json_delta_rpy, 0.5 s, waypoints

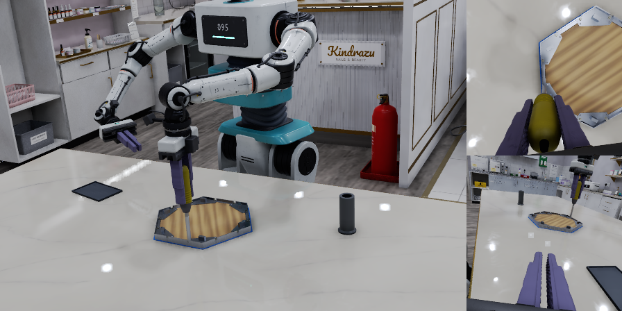R 362 -261 91, 17 96 -23, 98 -18 0, 8. L 616 297 141, 0 0 -100, -92 -38 0, 34. Base. Camera 1464 1359 721, -66 -68 -34, -70 71 -7

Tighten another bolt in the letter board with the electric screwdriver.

{"right": {"position": {"x": -0.5, "y": 0.4, "z": -0.5}, "rotation": {"roll": -0.1, "pitch": 0.0, "yaw": 0.1}, "grip": 0.07}, "left": {"position": {"x": -0.2, "y": -0.4, "z": 0.0}, "rotation": {"roll": 0.3, "pitch": 0.1, "yaw": -62.1}, "grip": 0.19}, "base": {"forward": 0.1, "left": 0.0, "turn_left": 0.0}}
